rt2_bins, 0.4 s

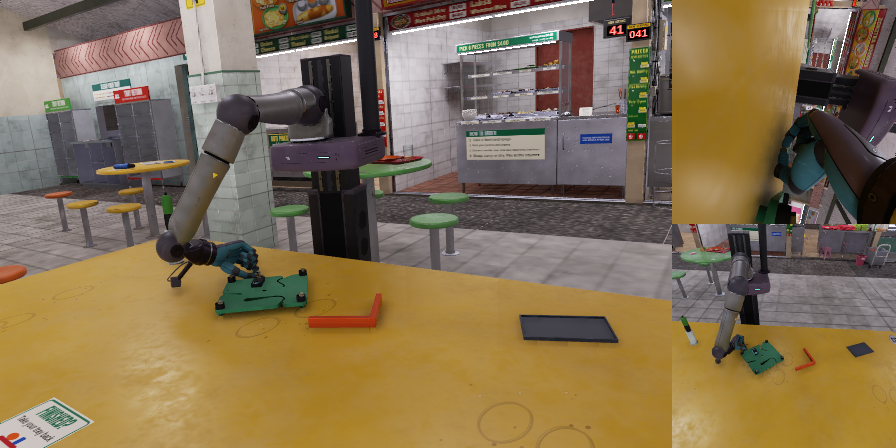R 385 -21 4, -27 77 -57, -96 -28 9, 0, tips 17 35 106, 19 56 108, 7 43 71, -10 41 63, -21 39 57. Base. Camera 1481 742 421, -88 -42 -22, -41 91 -8

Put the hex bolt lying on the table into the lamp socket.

0 128 127 133 128 128 128 255 128 128 128 128 128 128 128 128 128 128 128 128 128 128 127 128 128 128
